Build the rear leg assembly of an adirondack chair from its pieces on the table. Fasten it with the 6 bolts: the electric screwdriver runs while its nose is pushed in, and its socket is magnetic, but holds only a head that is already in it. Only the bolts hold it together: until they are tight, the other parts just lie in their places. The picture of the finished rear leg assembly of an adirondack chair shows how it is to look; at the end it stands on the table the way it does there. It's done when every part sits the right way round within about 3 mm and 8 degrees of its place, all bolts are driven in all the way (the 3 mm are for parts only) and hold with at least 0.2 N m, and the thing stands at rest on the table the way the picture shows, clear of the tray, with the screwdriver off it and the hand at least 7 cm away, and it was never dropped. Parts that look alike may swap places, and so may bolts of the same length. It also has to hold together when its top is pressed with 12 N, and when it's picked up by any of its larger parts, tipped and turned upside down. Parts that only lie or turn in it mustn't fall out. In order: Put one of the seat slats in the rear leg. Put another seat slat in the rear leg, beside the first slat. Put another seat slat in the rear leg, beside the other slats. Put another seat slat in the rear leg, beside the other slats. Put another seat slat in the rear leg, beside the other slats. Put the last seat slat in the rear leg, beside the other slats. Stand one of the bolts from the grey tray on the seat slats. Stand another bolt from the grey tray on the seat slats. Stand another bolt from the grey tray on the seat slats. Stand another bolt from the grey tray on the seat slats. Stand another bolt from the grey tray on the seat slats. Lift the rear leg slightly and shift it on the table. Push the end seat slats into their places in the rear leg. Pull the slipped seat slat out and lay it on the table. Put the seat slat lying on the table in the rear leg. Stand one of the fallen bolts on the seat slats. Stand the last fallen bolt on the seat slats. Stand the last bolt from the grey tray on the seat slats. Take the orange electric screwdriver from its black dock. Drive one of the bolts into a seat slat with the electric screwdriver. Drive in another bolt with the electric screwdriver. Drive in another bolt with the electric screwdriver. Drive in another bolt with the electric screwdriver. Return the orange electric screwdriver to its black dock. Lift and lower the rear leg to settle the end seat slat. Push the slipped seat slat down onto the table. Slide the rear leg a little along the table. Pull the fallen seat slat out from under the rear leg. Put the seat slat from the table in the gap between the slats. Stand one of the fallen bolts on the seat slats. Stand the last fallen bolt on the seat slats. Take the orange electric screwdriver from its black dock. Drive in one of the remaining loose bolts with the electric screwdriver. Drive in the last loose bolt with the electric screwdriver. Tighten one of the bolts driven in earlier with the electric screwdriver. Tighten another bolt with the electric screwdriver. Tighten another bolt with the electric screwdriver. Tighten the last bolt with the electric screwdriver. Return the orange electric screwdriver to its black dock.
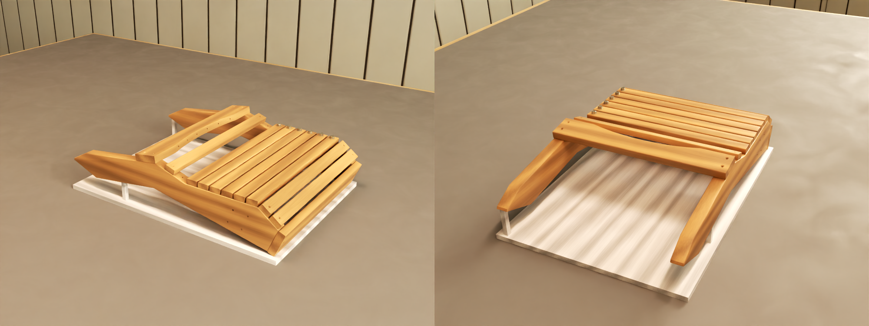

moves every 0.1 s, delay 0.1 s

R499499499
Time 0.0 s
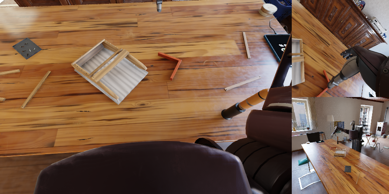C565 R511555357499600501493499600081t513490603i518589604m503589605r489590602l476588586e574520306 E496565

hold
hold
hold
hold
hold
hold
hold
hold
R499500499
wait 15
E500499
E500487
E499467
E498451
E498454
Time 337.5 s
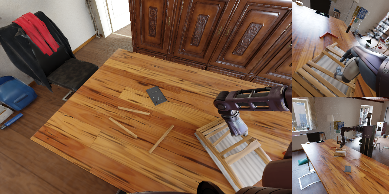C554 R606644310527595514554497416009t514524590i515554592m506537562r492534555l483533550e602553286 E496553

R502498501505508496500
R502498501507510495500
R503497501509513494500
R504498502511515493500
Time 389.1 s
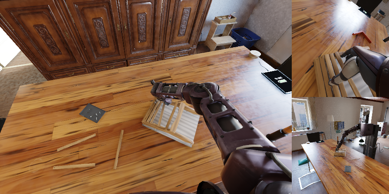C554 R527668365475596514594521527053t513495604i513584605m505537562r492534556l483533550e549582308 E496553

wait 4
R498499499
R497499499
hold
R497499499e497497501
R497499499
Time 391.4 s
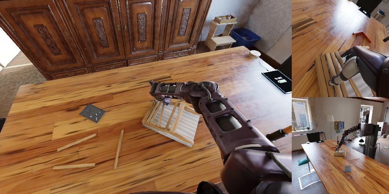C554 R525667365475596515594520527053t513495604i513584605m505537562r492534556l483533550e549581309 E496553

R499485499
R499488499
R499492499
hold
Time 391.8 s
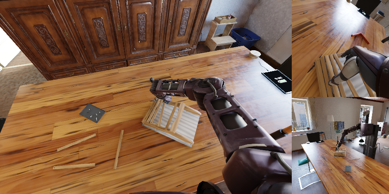C554 R525663365475596515594520527053t513495604i513584605m505537562r492534556l483533550e552578310 E496553

hold
hold
hold
hold
hold
hold
R499499499
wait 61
R499500496500499500500
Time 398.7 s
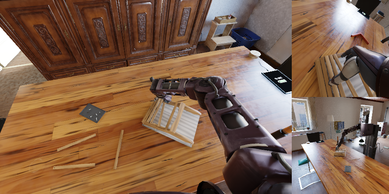C554 R525661365475596515594521527053t513495604i513584605m505537562r492534556l483533550e552577310 E496553

R498500492500497500500
R497500482500493500500
R495500472501490500500e519491499
R494501465501487500500
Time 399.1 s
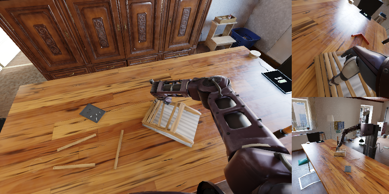C554 R525662360474596513592521533053t513495604i513584605m505537562r492534556l483533550e555577310 E496553

R494501463500486500500
R494501462500485500500e524503493
R494500463500485500500
R493501463500485500500
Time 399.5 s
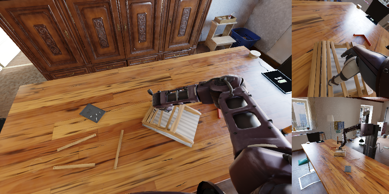C554 R523662346472596509584520550053t513495604i513584605m505537562r492534556l483533550e563574309 E496553

R492501463500485500500
R492503462500485500500
R493503462500485500500
R494503464500486500500e512510490
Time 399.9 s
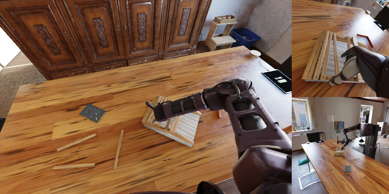C554 R520663332471596503572520566053t513495604i513584605m505537562r492534556l483533550e569576306 E496553

R495503468500488500500
R495507477500491500500
R497510487500495500500
R496511496
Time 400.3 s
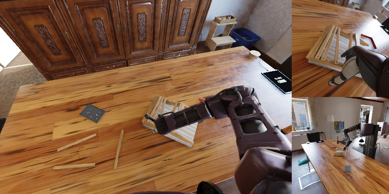C554 R519665321471596499562520576053t513495604i513584605m505537562r492534556l483533550e572580303 E496553

R495508501
R492504504
R490501504
R490499504
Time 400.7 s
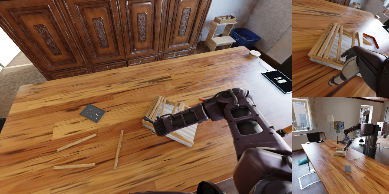C554 R517668321471596499561520577053t513495604i513584605m505537562r492534556l483533550e570582303 E496553

R490499503
R490499503
R491500503
R493500503
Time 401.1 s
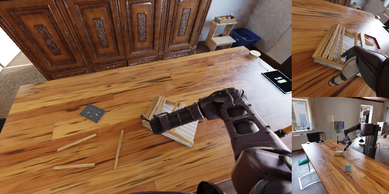C554 R513668323471596499562520576053t513495604i512584605m505537562r492534556l483533550e567583304 E496553

R495500502
R496500501
hold
hold
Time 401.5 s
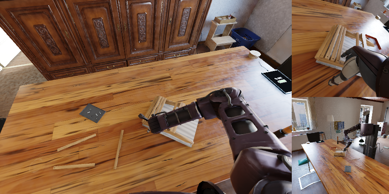C554 R512668323471596499561520576053t513495604i513584605m505537562r492534556l483533550e566583304 E496553

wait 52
R498500499
Re498497503
R498499500
hold
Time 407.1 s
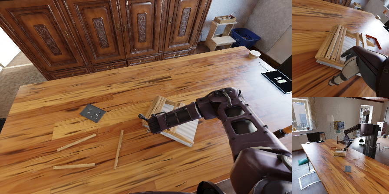C554 R511668323470596499561520576053t513495604i513584605m505537562r492534556l483533550e565583305 E496553

hold
hold
hold
hold
hold
R499500499
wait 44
R499500500
hold
hold
hold
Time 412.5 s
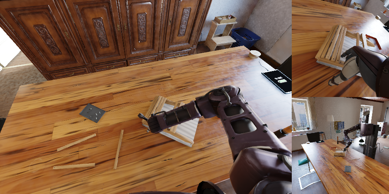C554 R511668324471596499561520576053t513495604i513584605m505537562r492534556l483533550e565582305 E496553

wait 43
R499499499
R500498499
R500495498
R500492498
R500489499
R499486500
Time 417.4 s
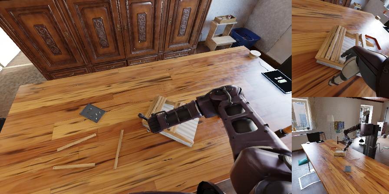C554 R511666323470596499561520576053t513495604i513584605m505537562r492534556l483533550e566582305 E496553

R499482500
R499479499
R500483499
R499489499
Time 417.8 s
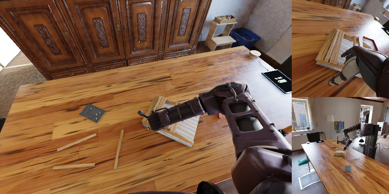C554 R512659323470596499561520576053t513495604i513584605m505537562r492534556l483533550e568578306 E496553

hold
hold
hold
hold
hold
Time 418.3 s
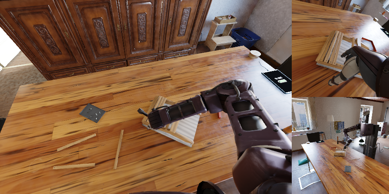C554 R512657323471596499561520576053t513495604i513584605m505537562r492534556l483533550e568577306 E496553

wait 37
B499501501
B494506509
B485515523
B474525538
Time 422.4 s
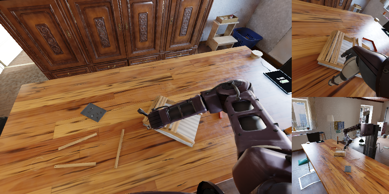C554 R511657323470595499561520576053t513495604i513584605m505537562r492534556l483533550e568577305 E496553

B464533551
B457539560
B453543567
B453543567
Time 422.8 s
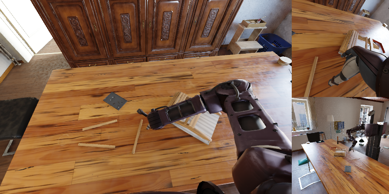C554 R511657323471596499561520577053t513495604i513584605m505537562r492534556l483533550e572577307 E496553

B455541564
B460536557
B469529546
R502500501 B478521533
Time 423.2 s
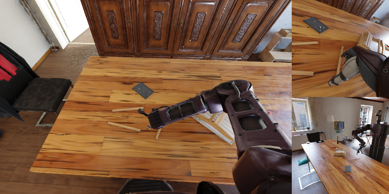C554 R512657324471596499561520576053t513495604i513584605m505537562r492534556l483533550e573577307 E496553

B489511516
hold
hold
hold
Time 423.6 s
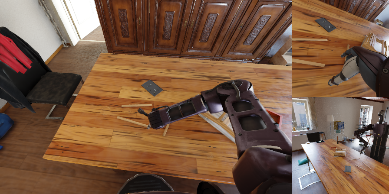C554 R512657324471596499561520576053t513495604i513584605m505537562r492534556l483533550e569577307 E496553

hold
hold
hold
hold
